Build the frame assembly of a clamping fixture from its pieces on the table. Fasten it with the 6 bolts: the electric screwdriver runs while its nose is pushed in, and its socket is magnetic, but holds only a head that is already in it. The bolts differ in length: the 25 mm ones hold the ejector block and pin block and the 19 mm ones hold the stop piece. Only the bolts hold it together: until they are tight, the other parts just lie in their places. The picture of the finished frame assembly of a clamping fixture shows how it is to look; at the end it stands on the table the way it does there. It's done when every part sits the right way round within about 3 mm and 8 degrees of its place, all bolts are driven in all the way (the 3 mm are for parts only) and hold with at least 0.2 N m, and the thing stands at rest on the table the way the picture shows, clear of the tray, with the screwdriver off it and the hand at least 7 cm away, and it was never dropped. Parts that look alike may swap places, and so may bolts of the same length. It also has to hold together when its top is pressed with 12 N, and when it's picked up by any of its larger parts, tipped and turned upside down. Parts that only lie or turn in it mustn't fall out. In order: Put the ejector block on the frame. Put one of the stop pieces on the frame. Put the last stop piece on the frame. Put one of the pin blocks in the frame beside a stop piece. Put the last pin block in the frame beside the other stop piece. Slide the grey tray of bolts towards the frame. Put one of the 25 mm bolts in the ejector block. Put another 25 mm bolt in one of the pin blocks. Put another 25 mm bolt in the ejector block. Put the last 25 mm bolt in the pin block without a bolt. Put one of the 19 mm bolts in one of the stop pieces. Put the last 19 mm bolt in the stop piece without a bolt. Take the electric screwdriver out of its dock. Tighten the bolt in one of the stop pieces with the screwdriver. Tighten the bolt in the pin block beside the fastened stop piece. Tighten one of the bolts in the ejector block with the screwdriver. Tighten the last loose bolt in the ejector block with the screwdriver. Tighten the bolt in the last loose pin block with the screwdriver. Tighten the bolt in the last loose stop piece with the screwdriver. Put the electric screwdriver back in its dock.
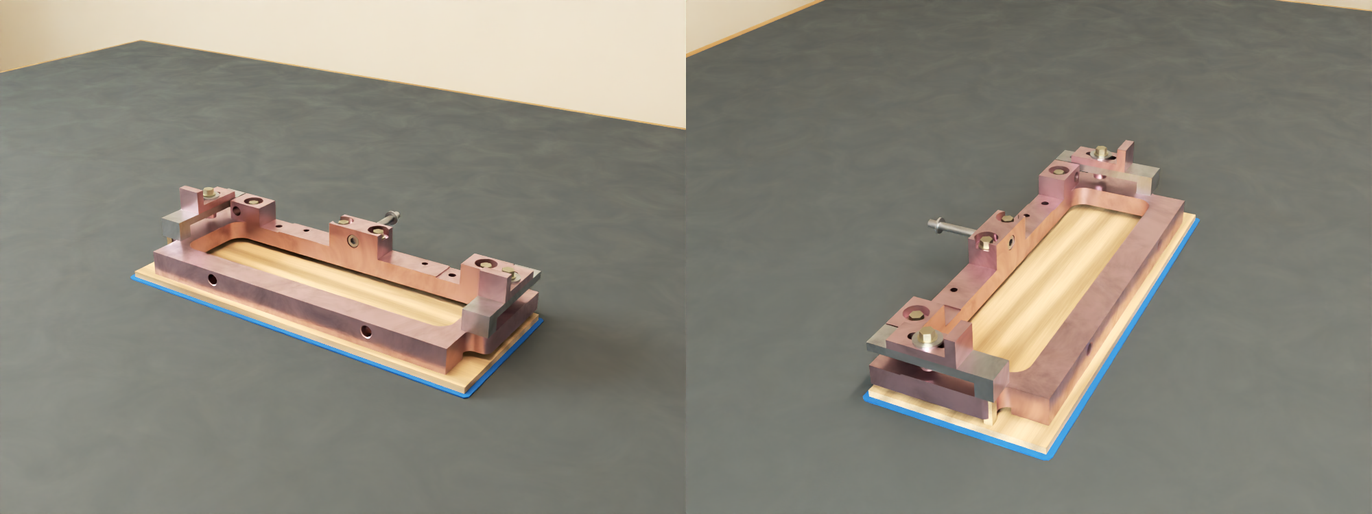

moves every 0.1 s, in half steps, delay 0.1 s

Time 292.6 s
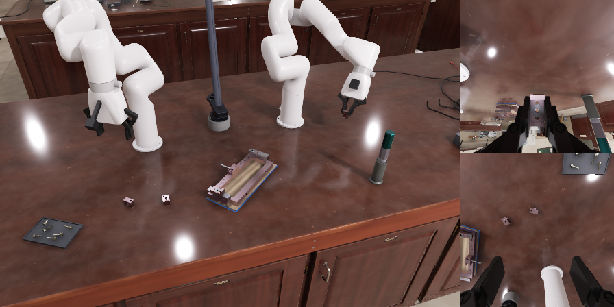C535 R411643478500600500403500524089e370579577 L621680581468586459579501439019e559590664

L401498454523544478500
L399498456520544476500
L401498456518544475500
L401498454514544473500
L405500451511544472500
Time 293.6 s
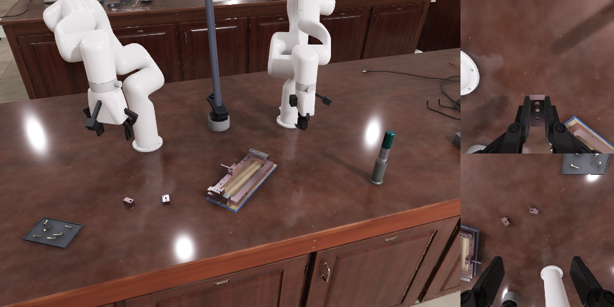C535 R411643478500600500403500524089e370579577 L569680556507600502510501400019e579583657

L400496446497546470500
L400496448495546470500
L402494448491544471500
L402496448489544471500
L403500445487544472500
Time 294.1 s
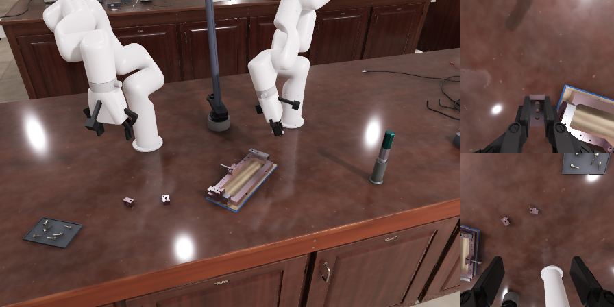C535 R411643478500600500403500524089e370579577 L544679543534594490470501405019e574568628

L410514450488540476500
L435540462489530484500
L462556478492518489500
L484552491
L495530495
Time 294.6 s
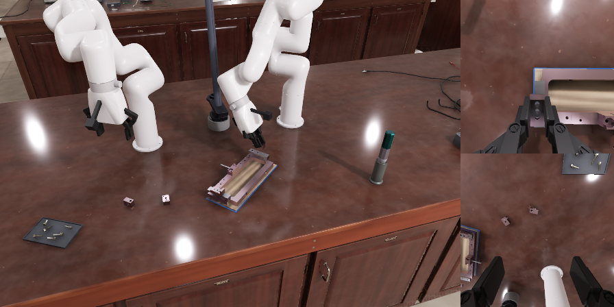C535 R411643478500600500403500524089e370579577 L526687534545585472446501416019e561567605

hold
hold
hold
L502500500
hold
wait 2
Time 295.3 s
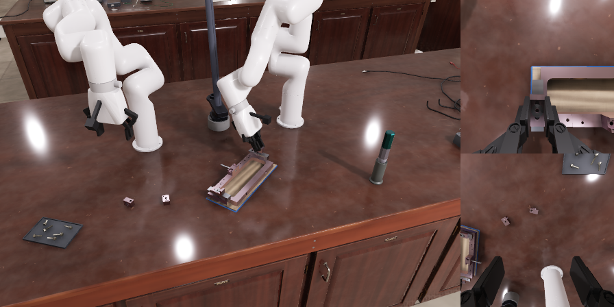C535 R411643478500600500403500524089e370579577 L527690533544585472446500416019e560567601

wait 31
L500502500
L500504500
L500506500
L500506498
L500508500
L500508500
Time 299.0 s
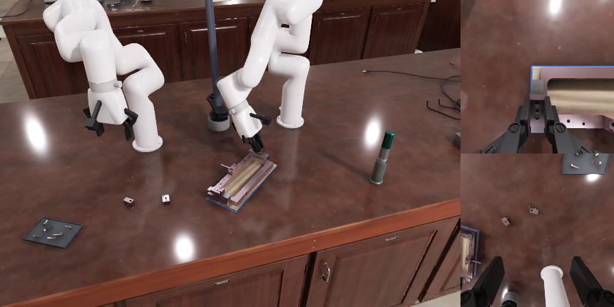C535 R411643478500600500403500524089e370579577 L526691533544585472446500416019e559567600

L500508502
L500506500
L500504500
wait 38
L500504500500502500514
L500504500500502500511
L500504500500500500500
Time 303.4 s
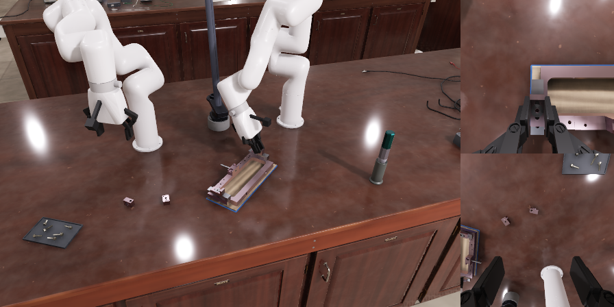C535 R411643478500600500403500524089e370579577 L526692533544585472445500416019e559568599

hold
hold
hold
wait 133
R500502500500500500460
R504504499497504496460 L500490500
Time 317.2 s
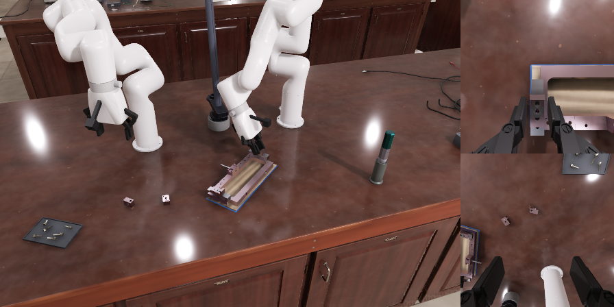C535 R411643478500600500403500524089e370579577 L526693533544585472445500416030e559568599

R510510498495508493460 L500476502
R518520497487518486460 L506450501500500502500
R528534497481528481460 L518430501503500504500
R534542498476538478466 L540422497505500507500
R542546499476544478500 L567430503508500511500
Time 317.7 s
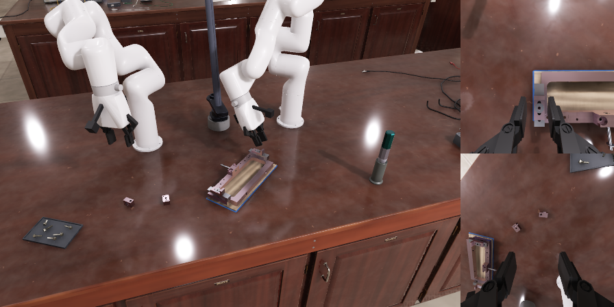C535 R416648478510599489409513538056e368582581 L529681533542586472445500417030e563566609

R540544499480550479500 L590440503511498514500
R538540500487552482500e517500526 L596448502511498514500e557520586
R532536499493556483500 L598452504511498514500
R533536501497556484500 L598448506511500516500
R526532500502556486500 L596450506511500516500
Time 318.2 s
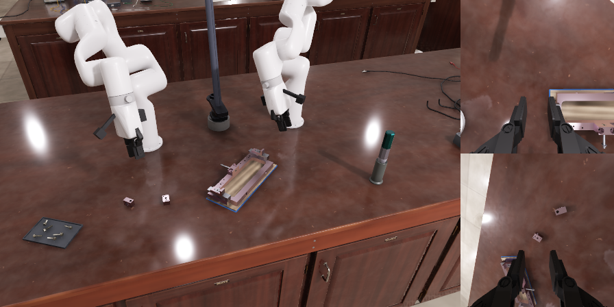C535 R426659477516594471439532573036e371583589 L552666534530593479445499416030e578570634

R524530500506556485500 L600448503511498514500
R520526499507554483500 L594450502513500514500
R520524501507554481500 L597444500511498514500
R518524501508552478500 L597446500511498514500
R518522501508550476500 L599446499511498514500
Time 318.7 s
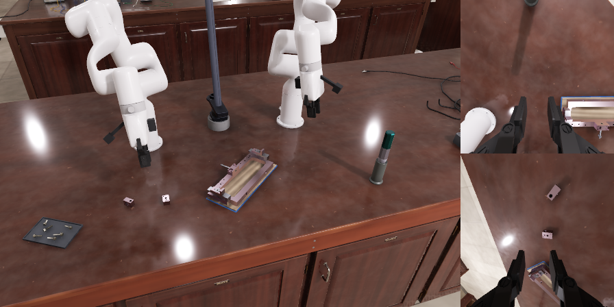C535 R432666477515594469488533594036e381576586 L578652535516598488445499416030e584577647

R518520499508552474500 L602446501513500514500
R518520499507550472500 L598450502513500514500
R516518499505550471500 L592462503510498512500
R514516500503548469500 L580480503508498511500
R516516501501548469500 L553504501507500507500
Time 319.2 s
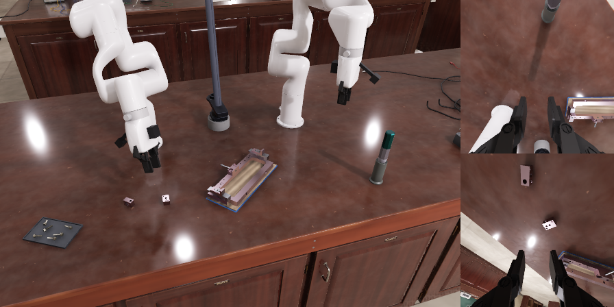C535 R436672477523591467539523589036e386573583 L603640536503600498445499416030e585576644

R514516500497548468500 L524520500
R516516497491548469500 L504520499502500500500
R514516498489548469500 L502508500
R516516497485546472500
R515520495481546473500
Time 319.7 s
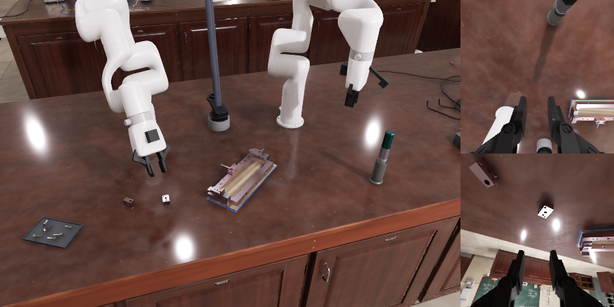C535 R440676476530581450578509562036e391571580 L608643536500600500445500416030e585574640

R516534497480548475500
R514546500476546478500
R510560500479534485500
R508566499485520492500
R506562499
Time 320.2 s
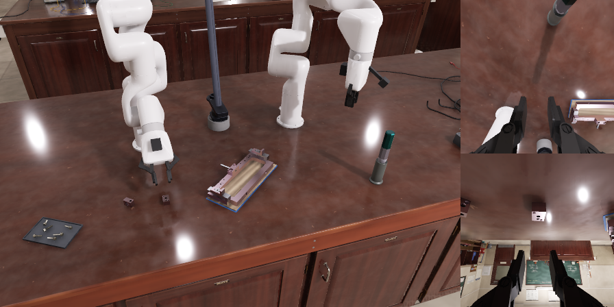C535 R443686476521567428596500528036e420569548 L608643536500600500445500416030e585574640

R504544501496502499500
R502522500
hold
hold
hold
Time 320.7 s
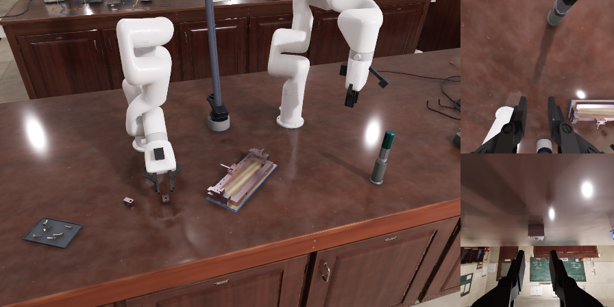C535 R444694476520564426597499526036e438580531 L608643536500600500445500416030e585574640

R500502500
hold
hold
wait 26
R500506500
R500516498
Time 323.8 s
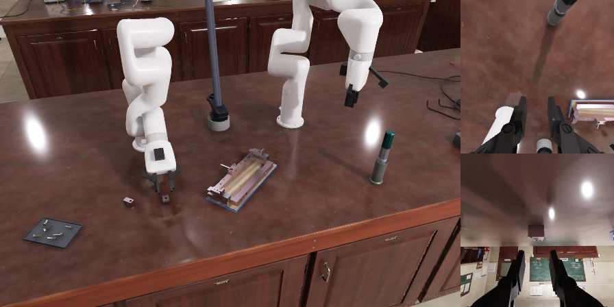C535 R444695476520564426597500526036e439581530 L608643536500600500445500416030e585574640

R500528498
R500534498
R498530500
R498520500
R498510502
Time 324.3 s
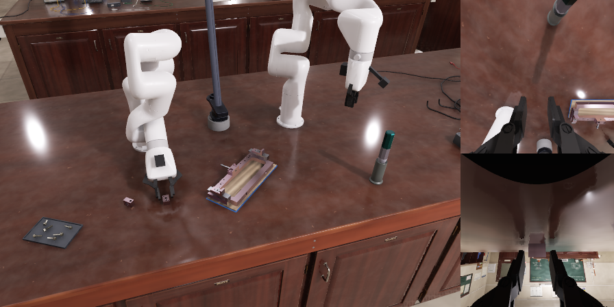C535 R443702476520565426597500526036e445589523 L608643536500600500445500416030e585574640

R500504500
hold
R500500500500500500464
hold
hold
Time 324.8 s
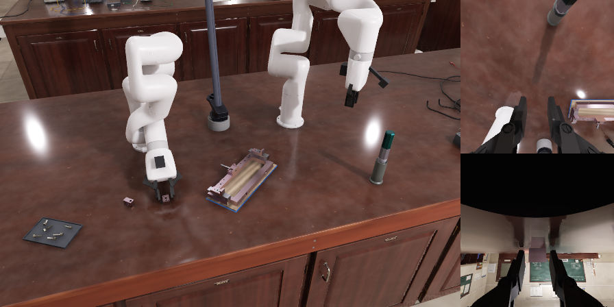C535 R443702476520564426597500526035e446591521 L608643536500600500445500416030e585574640

hold
hold
hold
hold
hold
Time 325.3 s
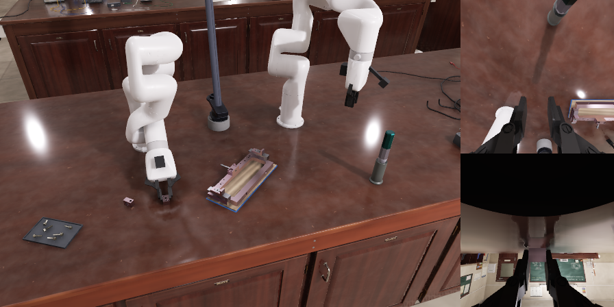C535 R443702476520564426597500526022e446591521 L608643536500600500445500416030e585574640

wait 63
R500494500
R502484498
R502464498502498502500
R504440499505492505500
R504432501512482512500
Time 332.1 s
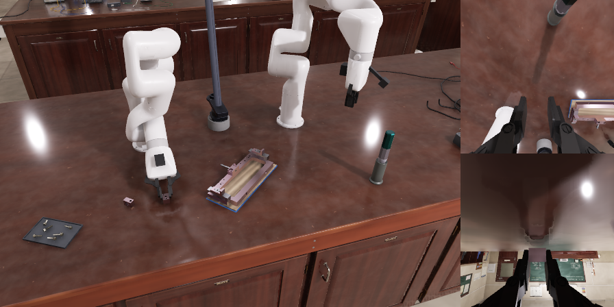C535 R444699475520564426597500526021e442586525 L608643536500600500445500416030e585574640

R505450503520468521500
R503472506523460527500
R503486506521456531500
R503496504518456533500
R502498500512454534500
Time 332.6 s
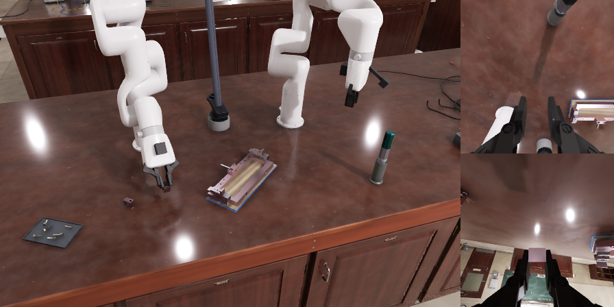C535 R445688476525578443584512553021e412567555 L608643536500600500445500416030e585574640

R502500500508454537500
R502502500504456538500
R504502501502456536500
R502502502502454536500
R502500498500454536500
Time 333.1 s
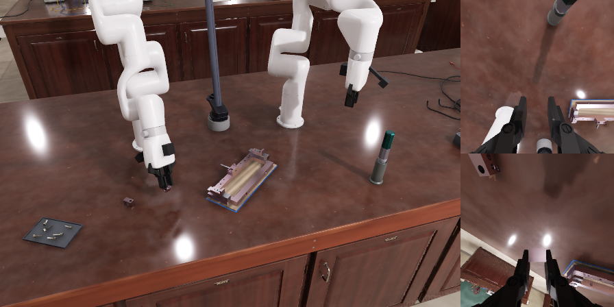C535 R446688476517589457548530582021e410566565 L608643536500600500445500416030e585574640

R502500500500456536500
R504500499502456538500
R502500500505458540500e513500502
R502500500507462541500
R502500500510466545500
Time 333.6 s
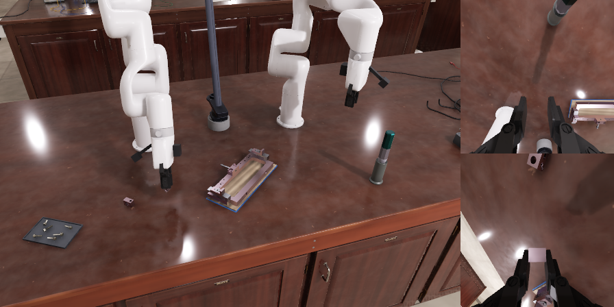C535 R446688476502593463499537593021e416566568 L608643536500600500445500416030e585574640

R504500499512472547500
R502500500515480550500
R504500499515488554500
R504504499514492557500
R504514501511496553500
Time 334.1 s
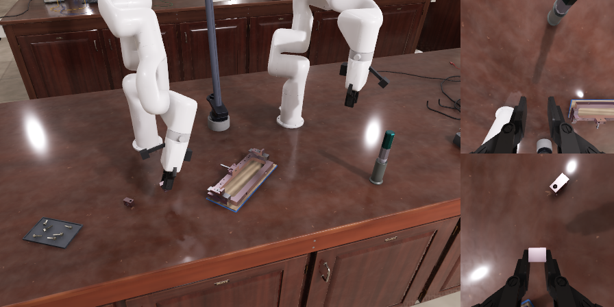C535 R446688476469590470464518591021e418567559 L608643536500600500445500416030e585574640

R504534501505498544500
R504548501501498532500
R503558504
R502550502
R501538504
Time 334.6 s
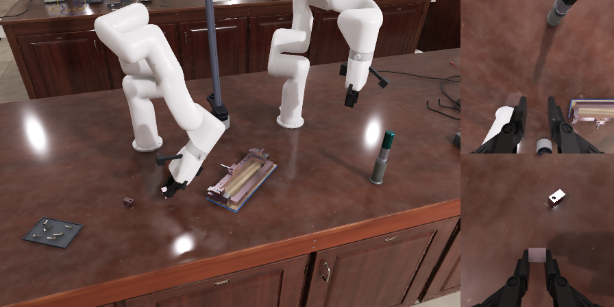C535 R447697475442576473458500591021e421574534 L608643536500600500445500416030e585574640

R502520502
hold
hold
hold
hold
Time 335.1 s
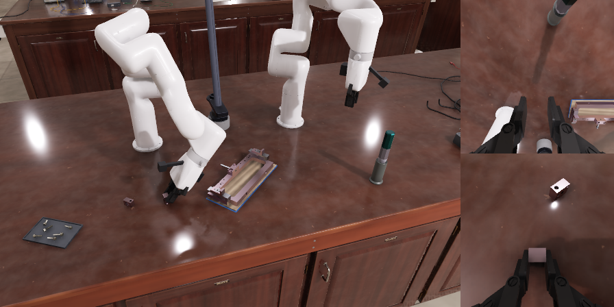C535 R447702475442577473458500591021e422576529 L608643536500600500445500416030e585574640

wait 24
R500502500500500500515
hold
hold
hold
hold
R500498500
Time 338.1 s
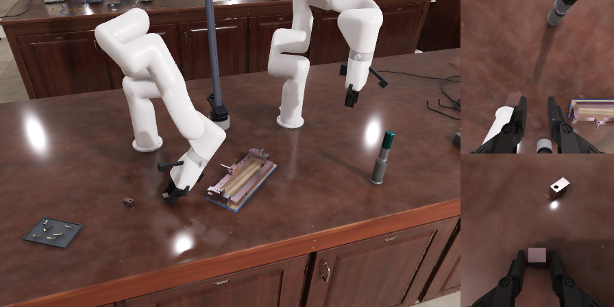C535 R447702476442577473458500591037e422576529 L608643536500600500445500416030e585574640

hold
hold
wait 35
R500492500
R500480500
R500458500500508500500
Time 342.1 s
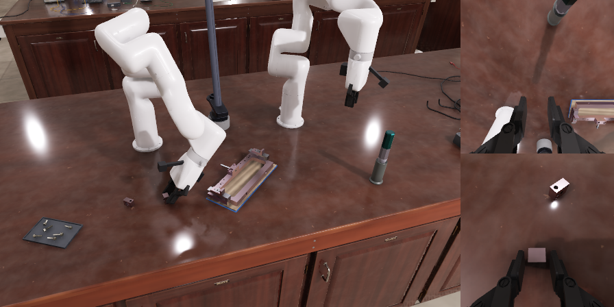C535 R447702476442577473458500591037e422576530 L608643536500600500445500416030e585574640

R496438501500520500500
R496436499500534500500
R494454501502550500500
R492476501502558502500
R492490501502562502500
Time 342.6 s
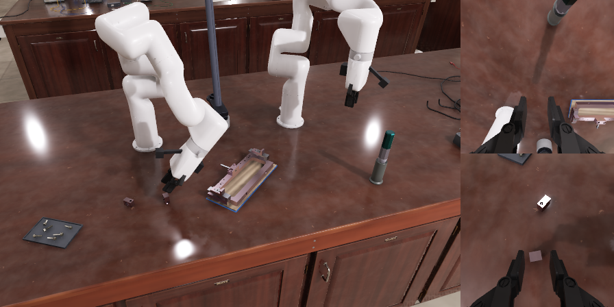C535 R446689476438577487480500598037e421573535 L608643536500600500445500416030e585574640

R494498501500562502500
R492500499500562502500
R494500501502560500500
R494500499502560500500
R494500499500560500500
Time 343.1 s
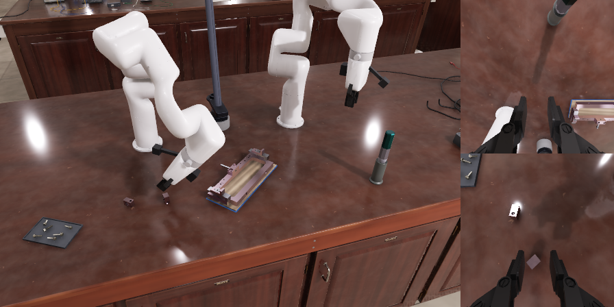C535 R445687476440577522534500594037e421578525 L608643536500600500445500416030e585574640

R494500499500562500500
R496500499502560500500e479516473
R496502499502560500500
R498500500502558500500
R496498499500562500500
